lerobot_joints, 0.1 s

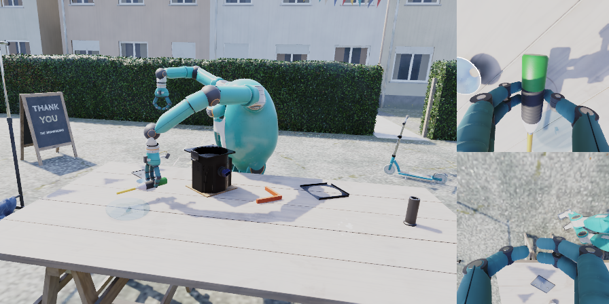R joints 99 95 -87 107 107 -87 -121, 396 -392 296, -1 0 -100, -89 45 1, 10, tips 0 -14 129, 12 13 131, -12 13 130. L joints 94 51 -125 58 -50 55 116, 562 366 70, 0 0 -100, -29 96 0, 29, tips 0 24 144, 12 -23 146, -12 -23 146. Torso joints 489. Base. Camera 733 1742 587, -35 -90 -26, -94 35 3
{"right_j1.pos": 98.7, "right_j2.pos": 94.8, "right_j3.pos": -86.6, "right_j4.pos": 107.3, "right_j5.pos": 107.1, "right_j6.pos": -86.8, "right_j7.pos": -121.1, "right_grip.pos": 8, "right_thumb_x.pos": 0.0, "right_thumb_y.pos": -13.9, "right_thumb_z.pos": 129.2, "right_index_x.pos": 11.5, "right_index_y.pos": 13.0, "right_index_z.pos": 130.6, "right_middle_x.pos": -11.5, "right_middle_y.pos": 12.6, "right_middle_z.pos": 130.5, "left_j1.pos": 94.2, "left_j2.pos": 51.0, "left_j3.pos": -125.3, "left_j4.pos": 57.7, "left_j5.pos": -50.0, "left_j6.pos": 54.8, "left_j7.pos": 116.3, "left_grip.pos": 23, "left_thumb_x.pos": 0.0, "left_thumb_y.pos": 23.6, "left_thumb_z.pos": 144.4, "left_index_x.pos": 11.5, "left_index_y.pos": -22.7, "left_index_z.pos": 146.1, "left_middle_x.pos": -11.5, "left_middle_y.pos": -23.2, "left_middle_z.pos": 146.4, "t1.pos": 489.0, "forward.pos": 0.0, "left.pos": 0.0, "turn_left.pos": 0.0}

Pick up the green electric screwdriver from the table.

{"right_j1.pos": 98.5, "right_j2.pos": 94.7, "right_j3.pos": -86.7, "right_j4.pos": 107.2, "right_j5.pos": 107.1, "right_j6.pos": -86.7, "right_j7.pos": -121.1, "right_grip.pos": 8, "right_thumb_x.pos": 0.0, "right_thumb_y.pos": -14.0, "right_thumb_z.pos": 129.3, "right_index_x.pos": 11.5, "right_index_y.pos": 12.7, "right_index_z.pos": 130.9, "right_middle_x.pos": -11.5, "right_middle_y.pos": 12.9, "right_middle_z.pos": 130.6, "left_j1.pos": 98.4, "left_j2.pos": 53.5, "left_j3.pos": -125.6, "left_j4.pos": 60.9, "left_j5.pos": -50.5, "left_j6.pos": 57.3, "left_j7.pos": 117.5, "left_grip.pos": 12, "left_thumb_x.pos": 0.0, "left_thumb_y.pos": 2.8, "left_thumb_z.pos": 136.8, "left_index_x.pos": 11.5, "left_index_y.pos": -3.7, "left_index_z.pos": 139.9, "left_middle_x.pos": -11.5, "left_middle_y.pos": -8.2, "left_middle_z.pos": 141.0, "t1.pos": 489.2, "forward.pos": 0.0, "left.pos": 0.0, "turn_left.pos": 0.0}
